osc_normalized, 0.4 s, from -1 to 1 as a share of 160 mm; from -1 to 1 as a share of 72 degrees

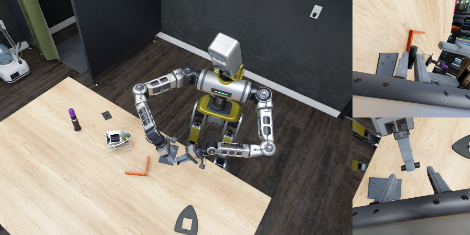R 470 -144 952, -11 53 -84, 93 35 10, 64. L 460 -110 910, 32 -74 -59, 13 -58 80, 13. Base. Camera 1229 82 2222, -62 -19 -76, -34 94 5

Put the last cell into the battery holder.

[-0.016, 0.066, -0.117, 0.009, 0.007, 0.003, -0.08, 0.000, 0.000, 0.000, 0.000, 0.000, 0.000, 0.80, 0.000, 0.000, 0.000]
